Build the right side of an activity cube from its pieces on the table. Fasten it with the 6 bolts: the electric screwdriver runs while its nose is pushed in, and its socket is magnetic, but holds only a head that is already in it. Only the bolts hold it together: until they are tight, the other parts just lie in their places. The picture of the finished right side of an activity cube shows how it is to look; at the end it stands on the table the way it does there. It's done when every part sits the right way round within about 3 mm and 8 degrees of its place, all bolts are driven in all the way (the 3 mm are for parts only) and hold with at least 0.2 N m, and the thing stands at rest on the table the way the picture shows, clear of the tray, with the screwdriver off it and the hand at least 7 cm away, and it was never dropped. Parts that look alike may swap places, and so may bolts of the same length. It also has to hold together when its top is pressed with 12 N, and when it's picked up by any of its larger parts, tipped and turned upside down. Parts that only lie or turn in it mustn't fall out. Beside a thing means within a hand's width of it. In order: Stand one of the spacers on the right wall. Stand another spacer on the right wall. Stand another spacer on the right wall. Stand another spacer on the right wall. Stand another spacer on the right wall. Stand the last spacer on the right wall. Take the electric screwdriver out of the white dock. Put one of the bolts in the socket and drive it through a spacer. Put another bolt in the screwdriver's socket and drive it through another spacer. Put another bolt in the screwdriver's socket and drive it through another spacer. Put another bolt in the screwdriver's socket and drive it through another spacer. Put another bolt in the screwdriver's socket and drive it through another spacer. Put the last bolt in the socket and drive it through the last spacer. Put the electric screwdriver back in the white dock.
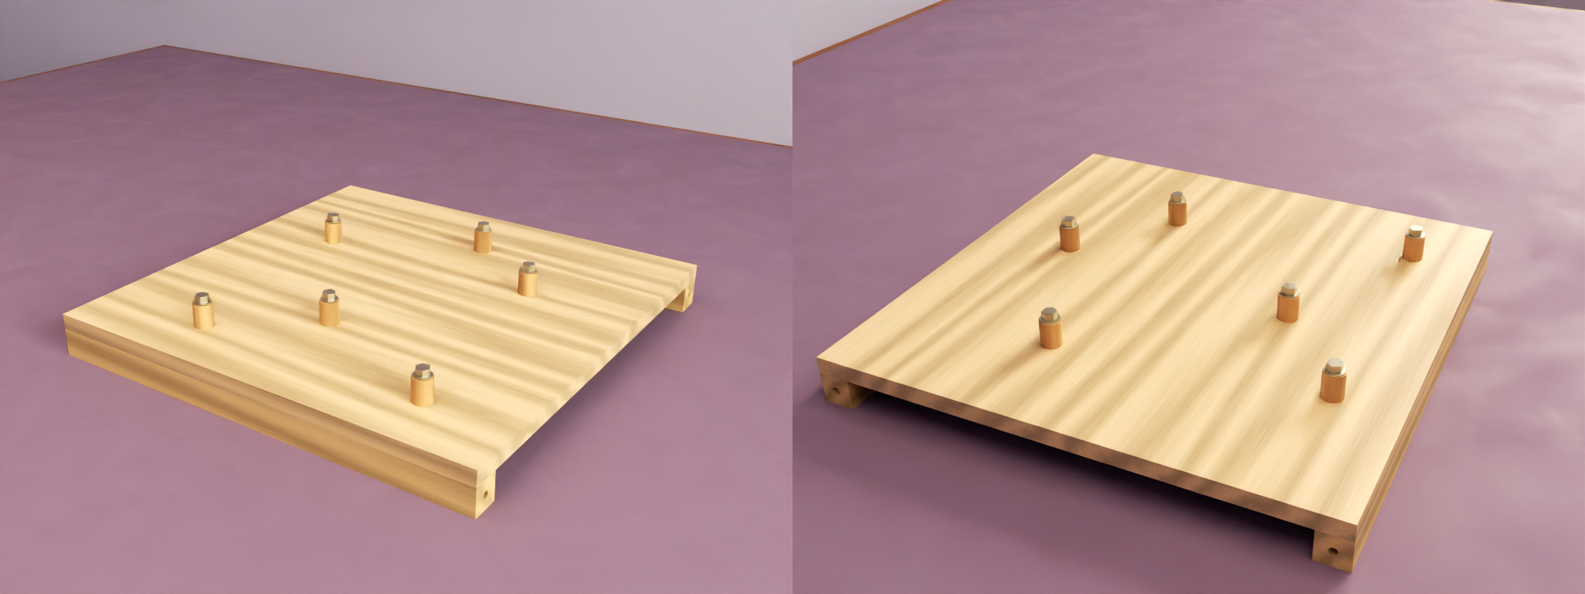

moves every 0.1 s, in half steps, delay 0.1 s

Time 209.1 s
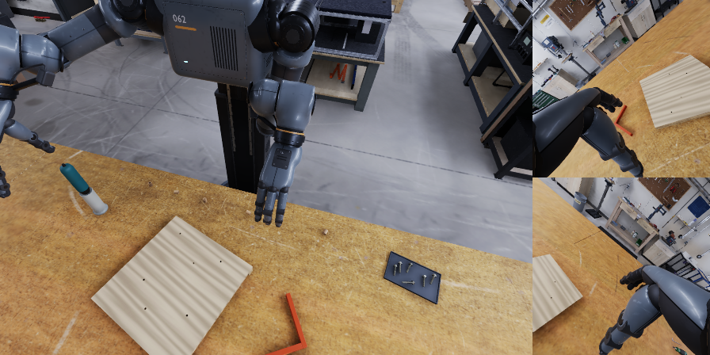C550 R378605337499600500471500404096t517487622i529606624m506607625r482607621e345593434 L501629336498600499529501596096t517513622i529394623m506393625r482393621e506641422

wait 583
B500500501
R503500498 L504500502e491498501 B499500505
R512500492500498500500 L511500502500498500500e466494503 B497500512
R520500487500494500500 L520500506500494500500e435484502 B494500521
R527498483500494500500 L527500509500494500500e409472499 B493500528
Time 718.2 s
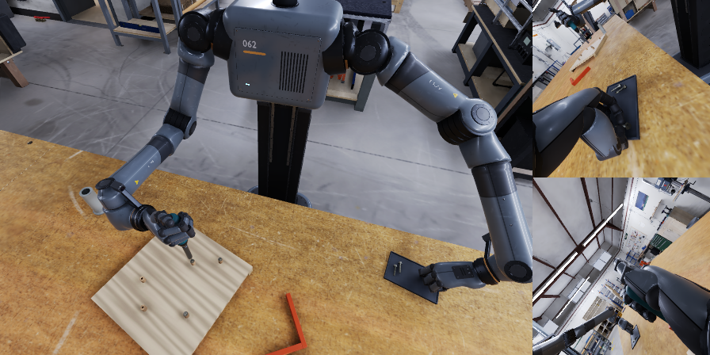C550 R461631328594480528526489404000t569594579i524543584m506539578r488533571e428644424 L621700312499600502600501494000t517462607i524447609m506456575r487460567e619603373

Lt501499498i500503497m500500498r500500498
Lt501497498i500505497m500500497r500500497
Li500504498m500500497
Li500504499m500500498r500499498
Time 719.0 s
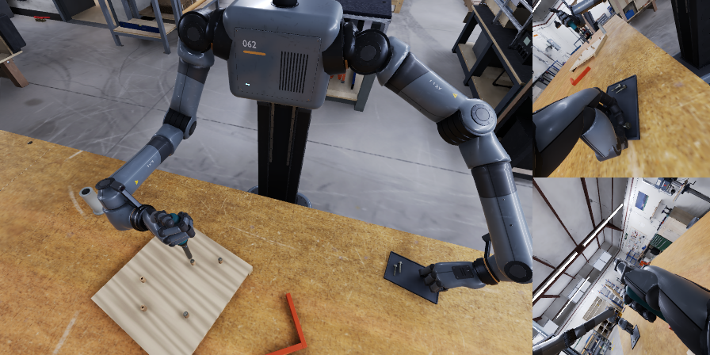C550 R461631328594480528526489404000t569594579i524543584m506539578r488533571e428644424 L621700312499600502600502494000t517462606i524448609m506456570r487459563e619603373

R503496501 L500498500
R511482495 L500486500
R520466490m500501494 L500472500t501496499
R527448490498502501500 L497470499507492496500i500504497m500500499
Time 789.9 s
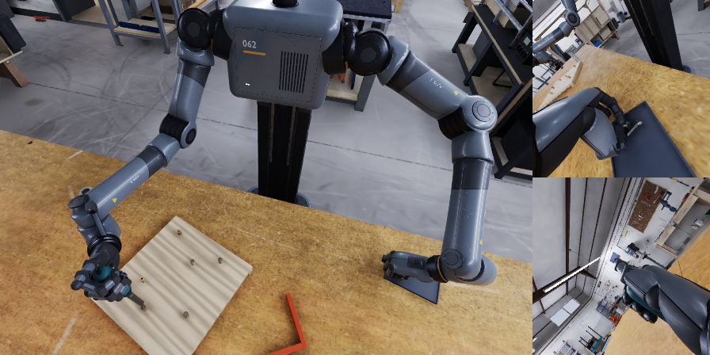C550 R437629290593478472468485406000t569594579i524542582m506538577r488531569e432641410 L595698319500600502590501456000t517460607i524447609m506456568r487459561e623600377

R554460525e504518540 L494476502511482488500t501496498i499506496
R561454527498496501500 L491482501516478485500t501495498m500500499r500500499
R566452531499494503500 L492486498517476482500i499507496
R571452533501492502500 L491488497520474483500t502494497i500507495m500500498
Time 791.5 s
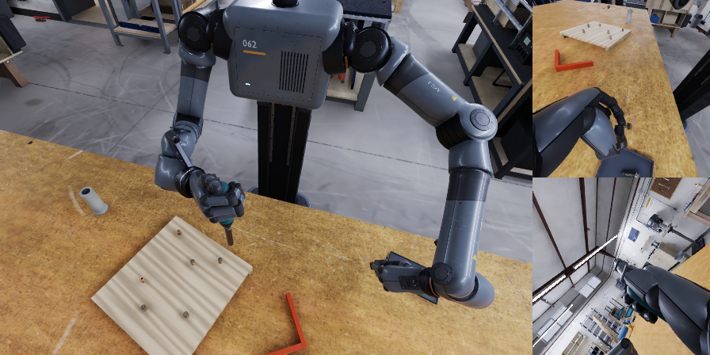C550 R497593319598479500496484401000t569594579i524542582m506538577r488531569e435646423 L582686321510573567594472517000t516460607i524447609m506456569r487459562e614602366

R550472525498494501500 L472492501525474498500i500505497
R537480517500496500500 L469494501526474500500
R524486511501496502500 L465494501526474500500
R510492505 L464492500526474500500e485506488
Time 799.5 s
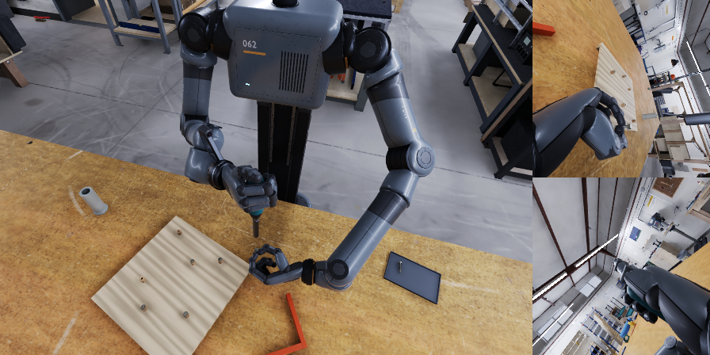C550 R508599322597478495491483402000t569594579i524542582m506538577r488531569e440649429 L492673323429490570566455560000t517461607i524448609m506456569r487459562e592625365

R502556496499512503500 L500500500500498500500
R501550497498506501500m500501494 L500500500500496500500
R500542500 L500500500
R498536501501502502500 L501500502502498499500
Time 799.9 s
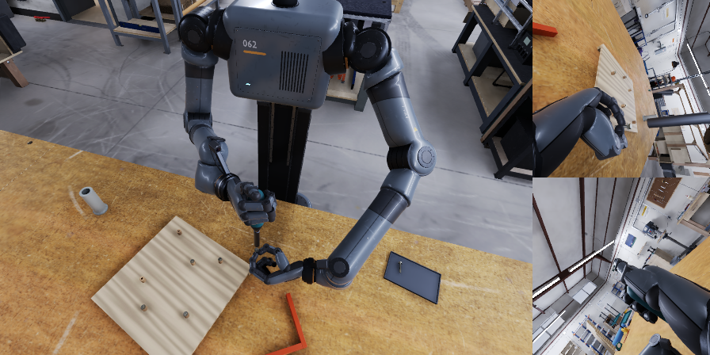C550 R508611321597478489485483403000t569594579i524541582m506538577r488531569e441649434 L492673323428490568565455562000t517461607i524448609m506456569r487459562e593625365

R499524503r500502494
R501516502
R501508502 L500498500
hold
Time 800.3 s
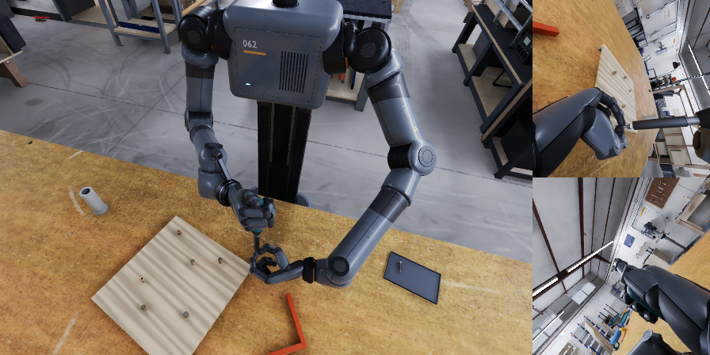C550 R508615322597478488485483403000t569594579i524541582m506537577r488531568e441650435 L492673323427489568564455562000t517461607i524448609m506456569r487459562e593625365

hold
hold
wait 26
L501498502502498499500
L499496503502496496500
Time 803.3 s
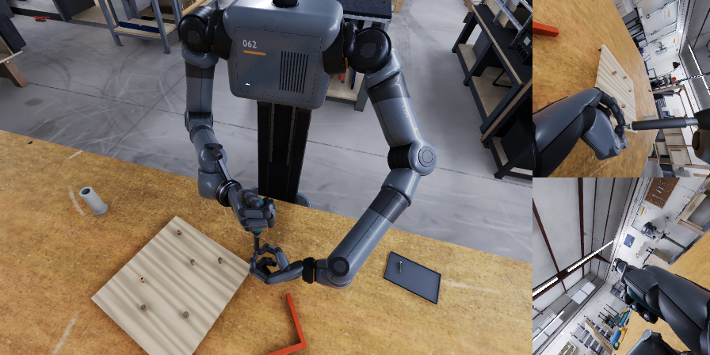C550 R508615322597478489485483403000t569594579i524541582m506537577r488531568e441650435 L492673323427489568564454562000t517461607i524448609m506456569r487459562e594625366

L502496503
L501496502502498499500
L501496502
L500496500
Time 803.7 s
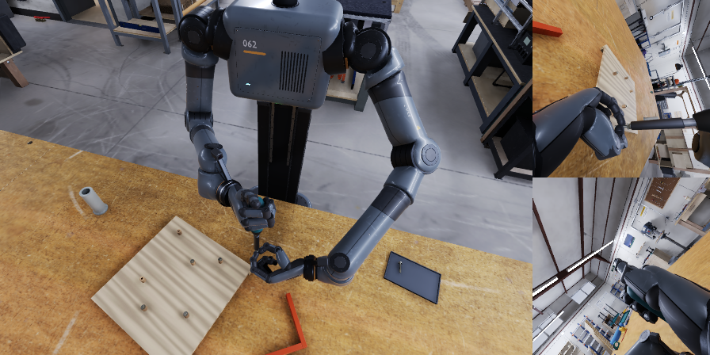C550 R508615322597478489485483403000t569594579i524541582m506537577r488531568e441650435 L492672323426489566562452562000t517461607i524448609m506456569r487459562e596624366

L500496500
hold
L500498500
L501500502
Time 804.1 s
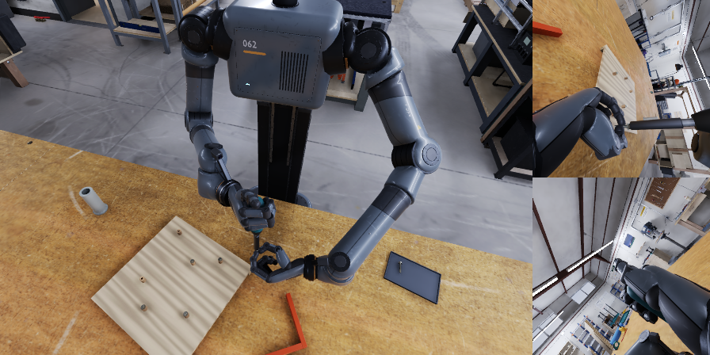C550 R508615322597479489485483403000t569594579i524541582m506537577r488531569e441650435 L492672323426489566562452562000t517461607i524448609m506456569r487459562e596624366

L502500503
L500500504
L498498504
L497498502
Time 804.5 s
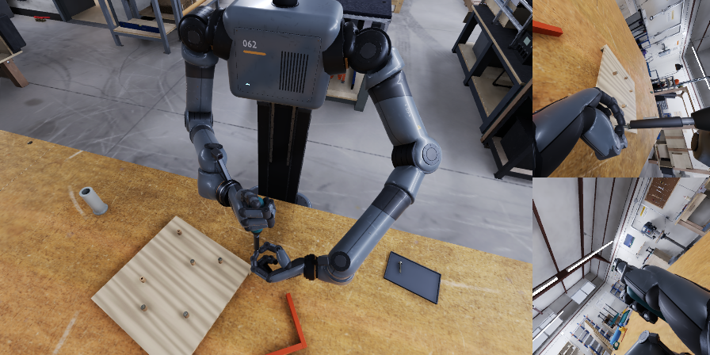C550 R508615322597479489485483403000t569594579i524541582m506537577r488531568e441650435 L492672324426489566562452562000t517461607i524448609m506456569r487459562e596624366

Rm500501494 L496498498
L498496497
hold
L503498501
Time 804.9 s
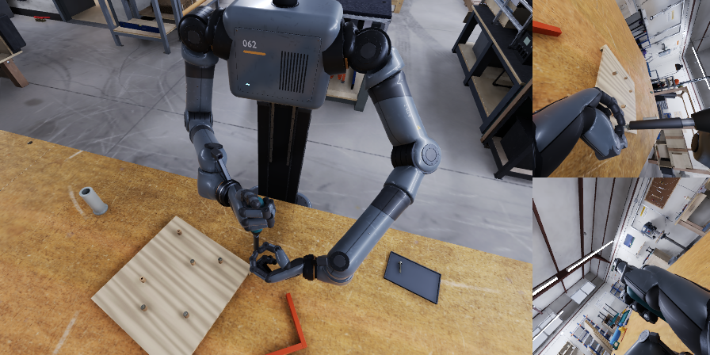C550 R508615322597479489485483403000t569594579i524541582m506537577r488531568e441650435 L491672323426489566562452562000t516461607i524448609m506456569r487459562e596624366

hold
Ri500499495
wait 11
L499500503
L499502503
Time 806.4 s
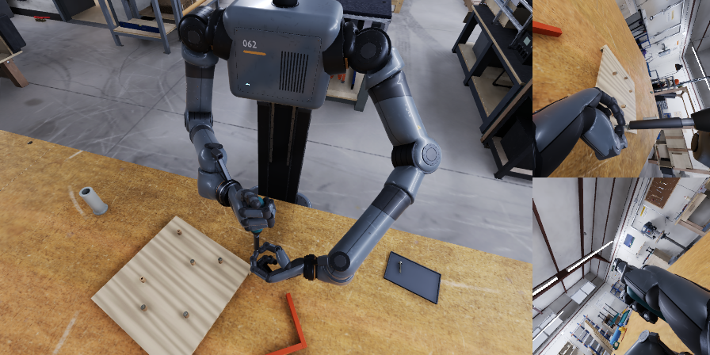C550 R508615322597479489485483403000t569594579i524541582m506537577r488531568e441650435 L492672324426489566562452562000t516461607i524448609m506456569r487459562e596624366

L501506502
L500506500
L500504500
hold
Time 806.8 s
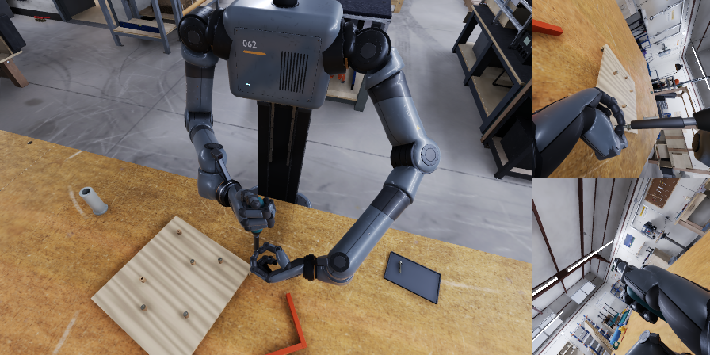C550 R508615322597479489485483403000t569594579i524541582m506537577r488531568e441650435 L492673324426489566562452562000t517461607i524448609m506456569r487459562e595625366

hold
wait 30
L500498500502500499500
L500498500503502498500
L500496500506504498500
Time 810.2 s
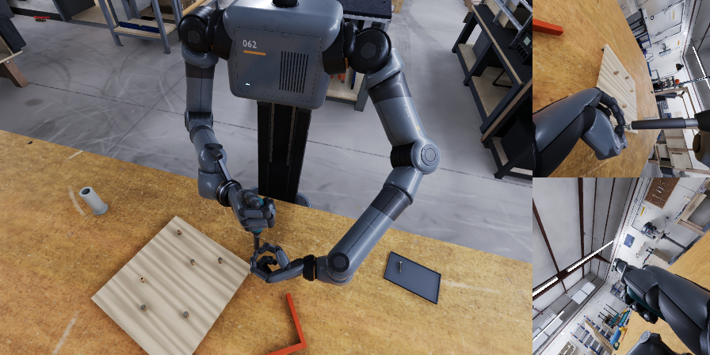C550 R508615322597478489485483403000t569594579i524541582m506537577r488531568e441650435 L492673324426489566562451561000t517461607i524448609m506456569r487459562e595625366

L500496500506504498500
L500496500506504498500
L500496500
L500496500
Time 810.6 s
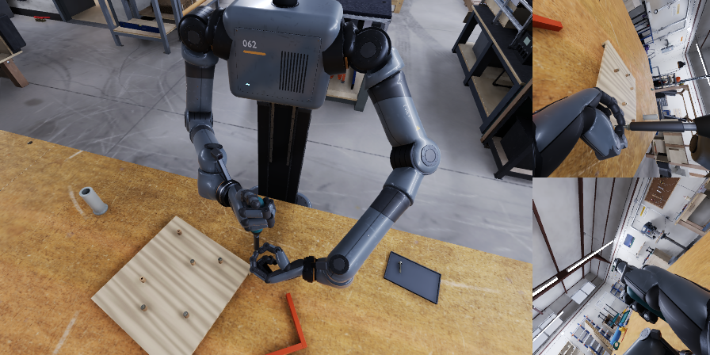C550 R508615322597478489485483403000t569594579i524541582m506537577r488531568e441650435 L492672323428487568563448558000t517461607i524448609m506456569r487459562e594624365

hold
L501496497
L502498499
L501498502
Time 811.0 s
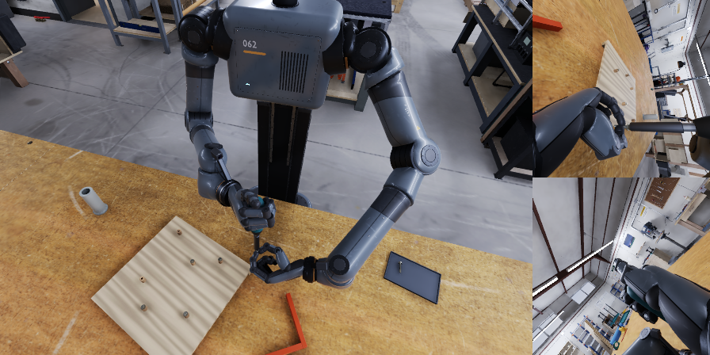C550 R508615322597478489485483403000t569594579i524541582m506537577r488531568e441650435 L492672323428487568563448558000t517461607i524448609m506456569r487459562e594624365

L500498504
hold
L498498501
L496498500
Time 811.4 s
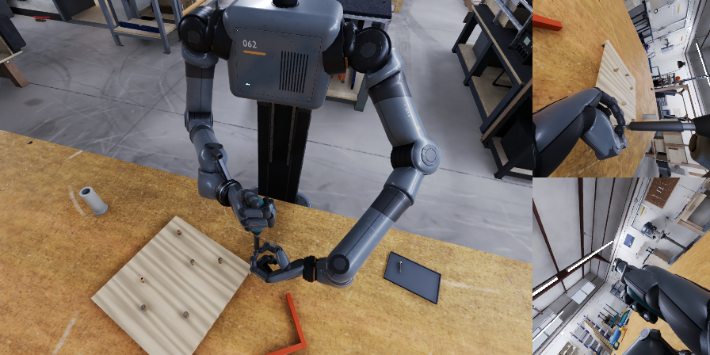C550 R508615322597479488485483403000t569594579i524541582m506537577r488531568e441650435 L492672324428487568563448558000t517461607i524448609m506456569r487459562e595624365

L496498498
hold
hold
L501498502500498500500
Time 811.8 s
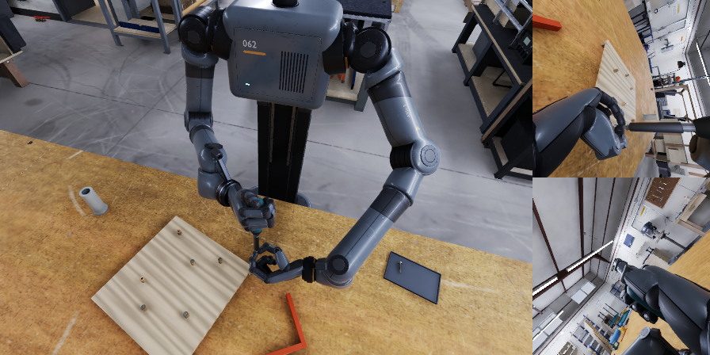C550 R508615322597479489485483403000t569594579i524541582m506537577r488531568e441650435 L491672323428487568563448558000t516461607i524448609m506456569r487459562e594624365

L501498502500490500500
L501498502500484500500
L502498503500482500500
L502498503500486500500
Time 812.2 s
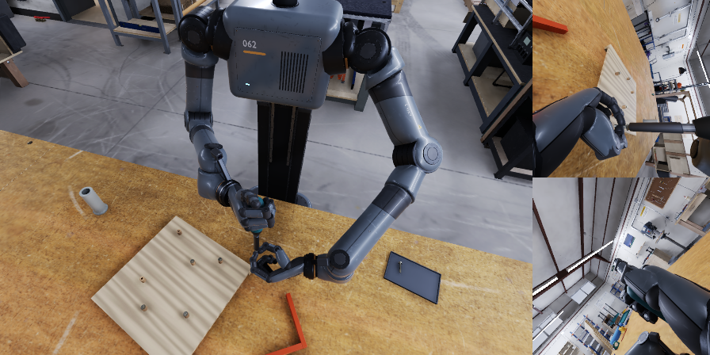C550 R508615322597479489485483403000t569594579i524541582m506537577r488531568e441650435 L491672323421487560557448563000t516461607i524448609m506456569r487459562e598624368

L501500502500500500500
L497500499500512500500e481508493
L496500498500518500500
L499500498500520500500
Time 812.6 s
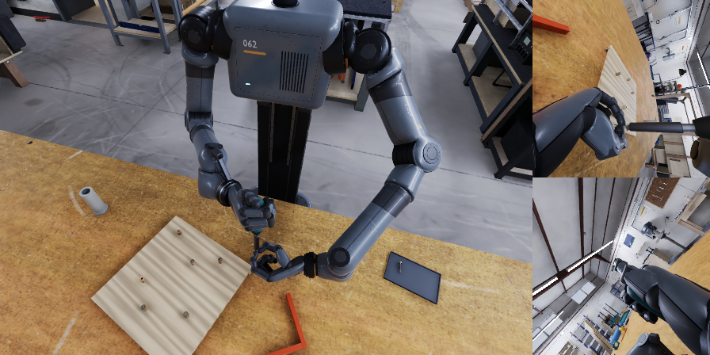C550 R508615322597479489485483403000t569594579i524541582m506537577r488531568e441649435 L491672323425487565561448560000t516461607i524448609m506456569r487459562e596625367

L500500500500518500500
L501498502498518501500
L500498500497518499500
L497498499499516498500
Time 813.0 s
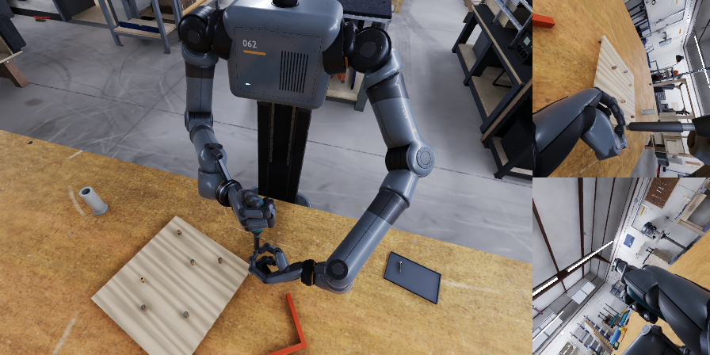C550 R508615322597479488485483403000t569594579i524541582m506537577r488531568e441649435 L492672324434487574569449552000t516461607i524448609m506456569r487459562e590625363

L497498499500510500500
hold
hold
hold
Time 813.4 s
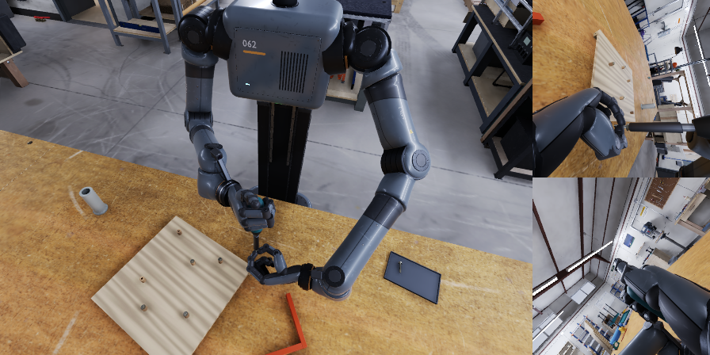C550 R508615322597479488485483403000t569594579i524541582m506537577r488531568e441649435 L491672324438487577571449548000t516461607i524448609m506456569r487459562e588625361

hold
hold
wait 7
L501502502
L501504502
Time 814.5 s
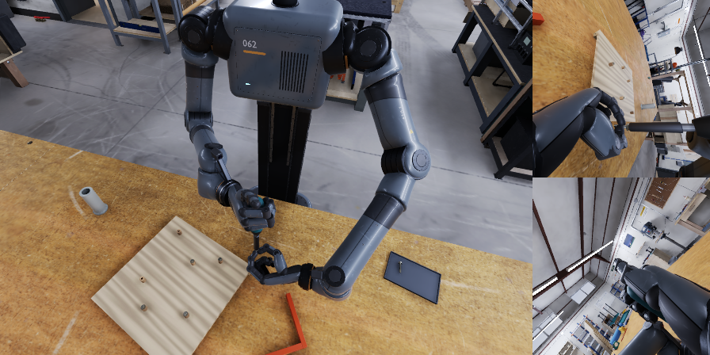C550 R508615322597479489485483403000t569594579i524541582m506537577r488531568e441649435 L492672324438487577571449548000t517461607i524448609m506456569r487459562e588625361

L501506502
L501506502
hold
hold
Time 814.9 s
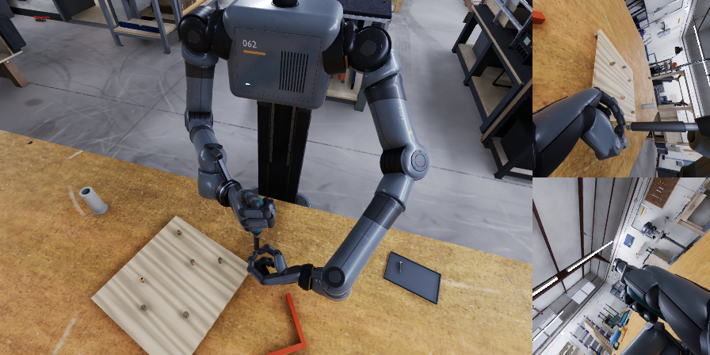C550 R508615322597478489485483403000t569594579i524541582m506537577r488531568e441649435 L492673324438487577571449548000t517461607i524448609m506456569r487459562e587625362

hold
L498500501
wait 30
L501498502502496499500
L501496502502490496500
L503496501503486493500
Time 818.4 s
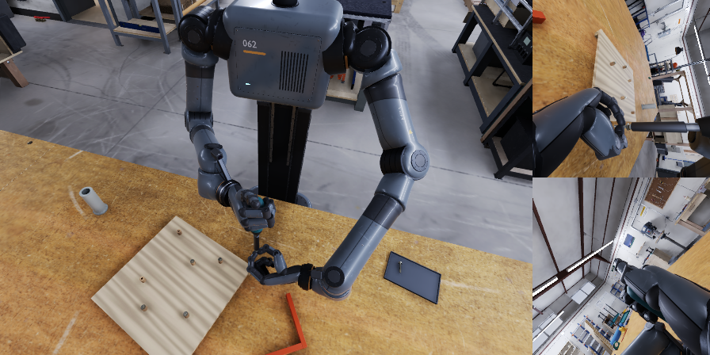C550 R508615322597478489485483403000t569594579i524541582m506537577r488531568e441649435 L491673324436487576569448550000t517461607i524448609m506456569r487459562e589625363

Rr500502494 L504496502504486495500
L504496502503490498500
L500496500502494499500
Rm500501494
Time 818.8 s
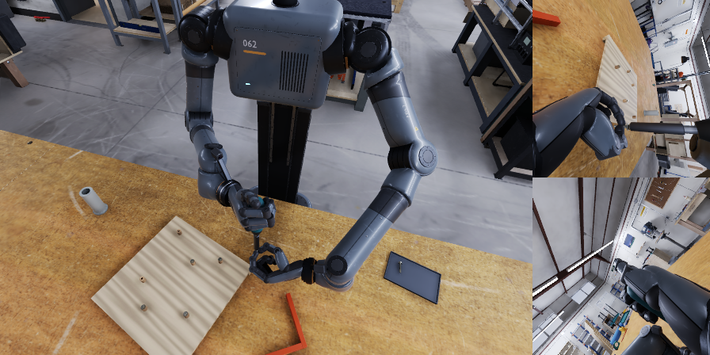C550 R508615322597478489485483403000t569594579i524541582m506537577r488530568e441649435 L492672324429487570563445554000t517461607i524448609m506456569r487459562e594624365

Ri500499495 L497498499
L499498498
L503498501
hold
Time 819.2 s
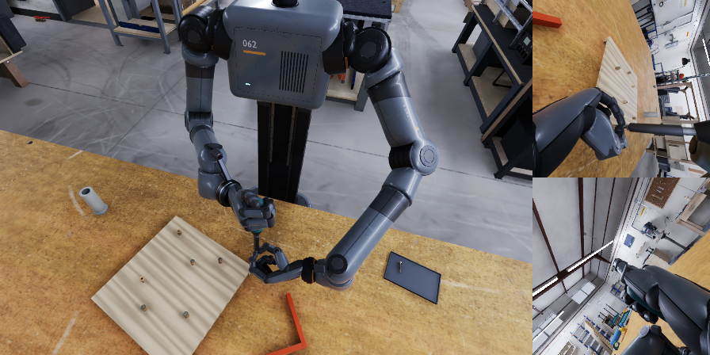C550 R508615322597478489485483403000t569594579i524541581m506537576r488530568e441649435 L492672323429487569563444554000t517461607i524448609m506456569r487459562e594624365

L502498503
L498500504
hold
L497500502i500504497
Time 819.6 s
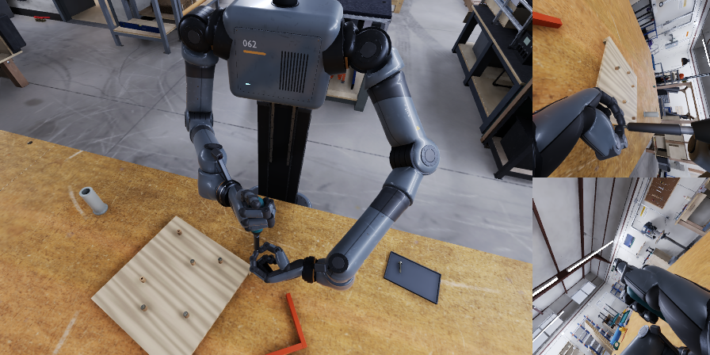C550 R508615322597478489485483403000t569594579i524541581m506537576r488530568e441649435 L492672324429487569563444554000t517461607i524448609m506456569r487459562e594624365

L497500499
Rr500502494
L502498499
Rm500501494 L503498501500496500500
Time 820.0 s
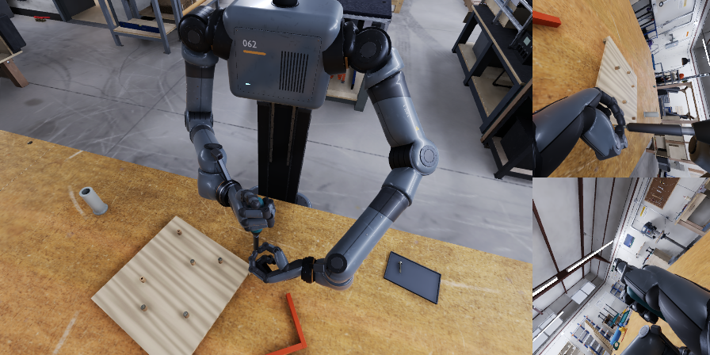C550 R508615322597478489485483403000t569594579i524541581m506537576r488530568e441649435 L491672324429487569563444554000t517461607i524448609m506456569r487459562e594624365

Ri500499494 L503500501500490500500
L501502502500484500500
L504502502500480500500
hold
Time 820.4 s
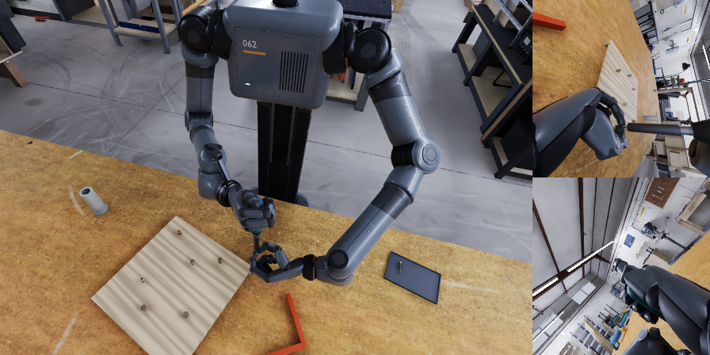C550 R508615322597478489485483403000t569594579i524541581m506537576r488530568e441650435 L491671323423487563558445560000t517461607i524448609m506456569r487459562e598625368

Rm500501494 L501502502500504500500e496496491
L497502499500516500500
L498502497502518499500
L499500498500518500500t501496499
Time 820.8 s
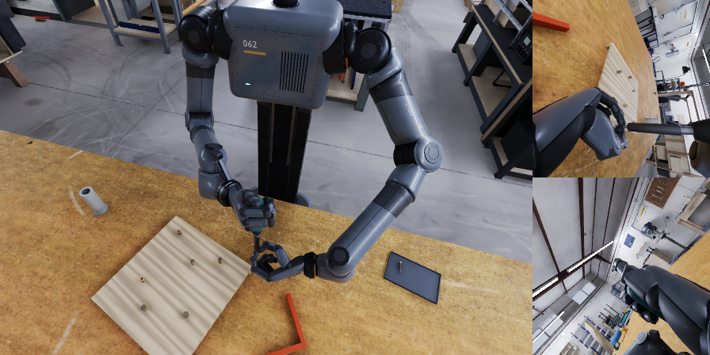C550 R508615322597478489485483403000t569594579i524541581m506537576r488530568e441650435 L491671323426487566560445557000t517461607i524448609m506456569r487459562e595624365

L502500499499518498500
L500500500499520498500
L497502502500520500500
L496502500500514500500
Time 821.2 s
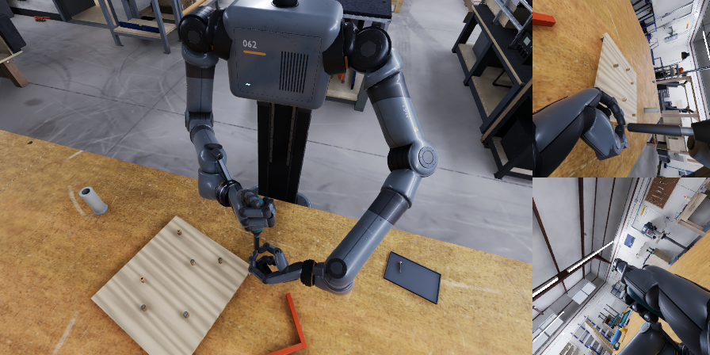C550 R508615322597478489485483403000t569594579i524541581m506537576r488530568e441650435 L492671324436488576568444548000t517461607i524448609m506456569r487459562e589624361

L498500501
Rr500502494 L501500502500502500500
hold
hold
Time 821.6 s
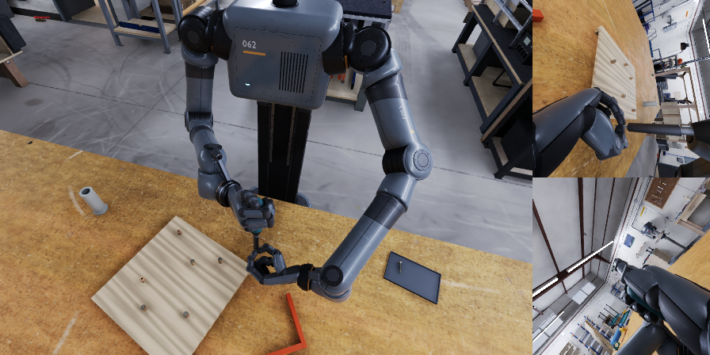C550 R508615322597478489485483403000t569594579i524541581m506537576r488530567e441650435 L492671324439488579570444545000t517461608i524448609m506456569r487459562e587623360

hold
hold
hold
hold
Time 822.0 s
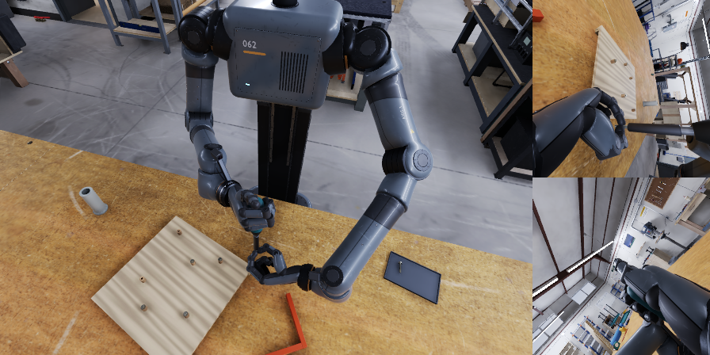C550 R508615322597478489485483403000t569594579i524540581m506537576r488530567e441650435 L492671324439488579570444545000t517461607i524448609m506456569r487459562e587623360

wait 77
Lt500497499
hold
hold
hold
hold
hold
hold
hold
hold
hold
hold
hold
Lt501497499
hold
hold
hold
hold
hold
hold
hold
hold
Li500503498
Lt500499500i500501499
Lt500501500i500499500
Lt500502500i500498500
Lt500503500i500498500
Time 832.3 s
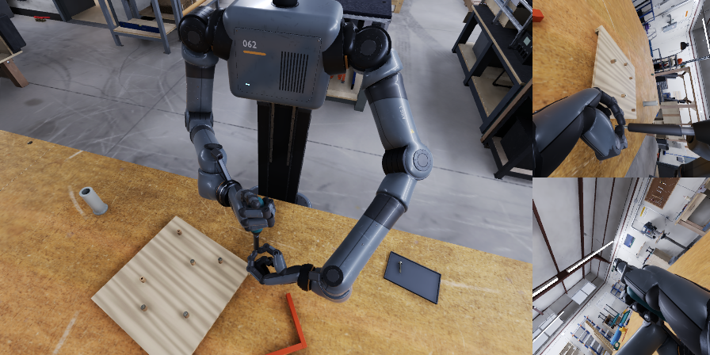C550 R508615322597478489485483403000t569594579i524540581m506537576r488530567e441650435 L492672324439488579570444545000t516462608i525447609m506456569r487459562e587624360

Lt500503500i500497500
Lt500505500i500494500m500500502r500500502
Lt501503500m500500504r500501503
Lt501502500m500500504r500501503
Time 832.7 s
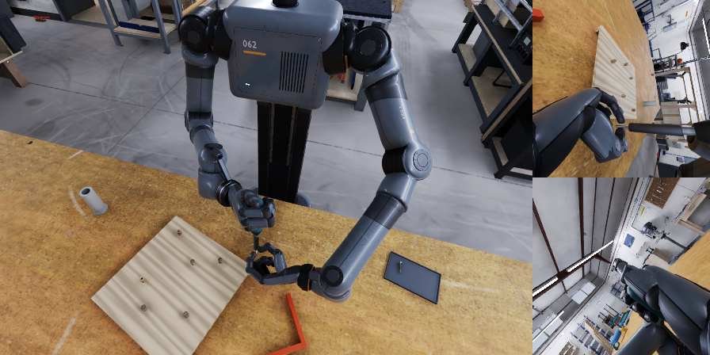C550 R508615322597478489485483403000t569594579i524540581m506537576r488530567e441650435 L492672324439488579570444545002t517467608i525441609m506456571r487459564e587624360

Lm500500503r500500503
Lt500503500i500498500m500500502r500500502
L500502500t500505500i500495500
L502504499t500505500
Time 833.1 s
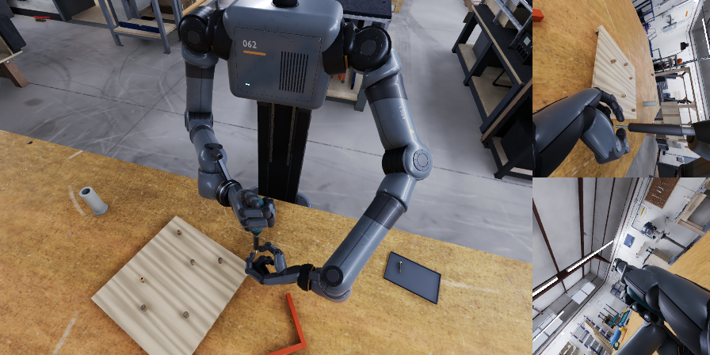C550 R508615322597478489485483403000t569594579i524540581m506537576r488530567e441650435 L492672324439488579570444545006t517469607i525438609m506456575r487460566e587624360

L510504489
L519504478499502498500
L529502474492506495500
R497498502 L534500475486510493500
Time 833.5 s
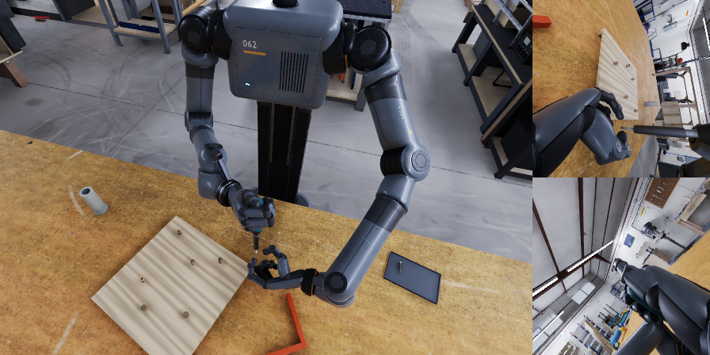C550 R508615322597478489485483403000t569594579i524540581m506537576r488530567e441650435 L495673320441490580570444545010t517472607i526435609m506456575r487460567e586623358

R489500505 L537502481481514493500
R478500510 L536500489479516497500
R468502513498498501500 L534500494479516501500
R463502517 L536500496478516507500t500499500i500501500
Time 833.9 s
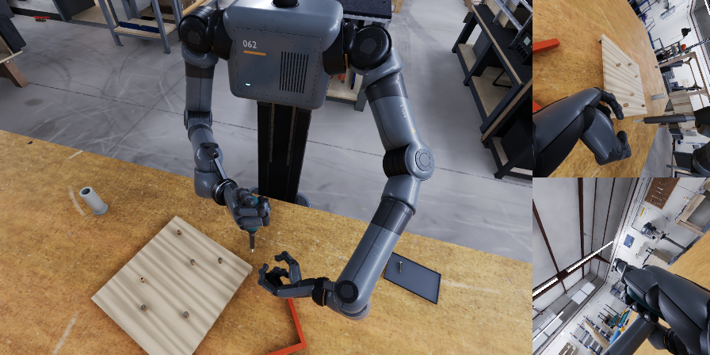C550 R504615323597478489485483403000t569594579i524540581m506537576r488530567e440649438 L504674317450504586573449545010t517472607i526435609m506456575r487460567e586620356

R457504518501498502500 L540500496478516514500
R451504520501496502500 L541498497479514519500e498494497
R443504523 L545500499478512521500t501498499i500502499m500500499r500500499
R435506525498496501500 L548502500478510521500t500501500i500501500m500500501r500500501
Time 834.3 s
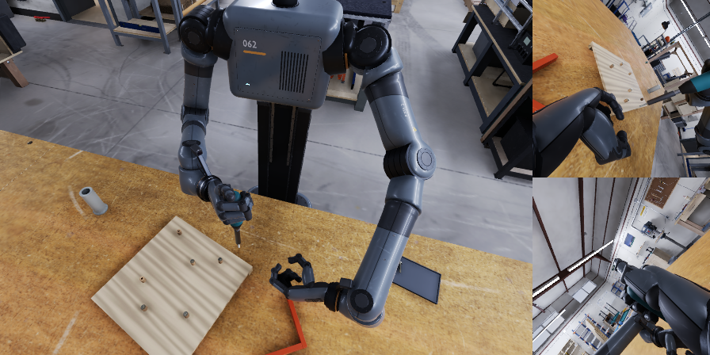C550 R493616328597479490487483402000t569594579i524540581m506537576r488530567e436649443 L513674316457513590583467545009t517471607i525436609m506456575r487460566e585619355

R434506531498494501500 L550502501476508522500t500499499i500502499m500500499r500500499
R434506534500494500500 L553500501475508521500t500496499i500504499m500500497r500500497
R431506533500492500500m500501494 L554500503473506517500t501493498i500506497
R430508531498492501500 L556502502471504514500i500505498m500500497r500500497
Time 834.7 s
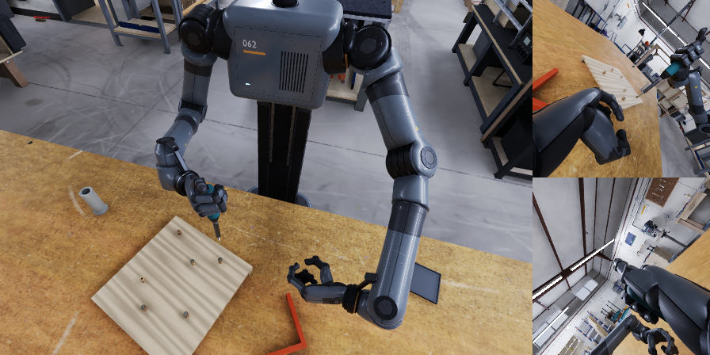C550 R478618335597478494491483402000t569594579i524540581m506537576r488530567e434647450 L524675317459524588589489544003t518468606i525441607m506456572r487460564e589620358

R429510534498490501500 L558502501469502508500t501496499i500504499m500500497r500500497
R432510535500490500500 L562504500468500502500t499505502i500496503m500500504r500500504
R437510531500490500500 L560504501467500497500t499504502e558480524
R440510529500490500500 L559502502467502493500t499503502i500496502m500500504r500500504
